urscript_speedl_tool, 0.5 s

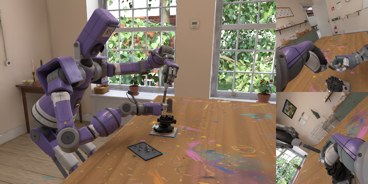R 130 327 1123, 57 10 81, 82 0 -58, 0, tips 18 41 105, 19 52 106, 7 45 63, -10 43 56. L 155 212 1158, -18 92 -33, -39 24 89, 22, tips 14 -27 124, 23 -64 125, 6 -63 126, -10 -43 56. Base. Camera 1256, 0 22 97, 100 1 0

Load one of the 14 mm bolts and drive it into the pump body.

speedl(in_tool([-0.036, 0.000, -0.018, 0.00, 0.00, 0.00]), a=5) # right
rq_move(255) # right
set_thumb([0.000, 0.000, 0.000]) # right
set_index([0.000, 0.000, 0.000]) # right
set_middle([0.000, 0.000, 0.000]) # right
set_ring([0.000, 0.000, 0.000]) # right
speedl(in_tool([0.000, 0.000, 0.000, 0.00, 0.00, 0.00]), a=5) # left
rq_move(236) # left
set_thumb([-0.002, 0.001, 0.000]) # left
set_index([0.001, -0.002, 0.002]) # left
set_middle([0.000, 0.000, 0.000]) # left
set_ring([0.000, 0.000, 0.000]) # left
set_base([0.000, 0.000, 0.000])
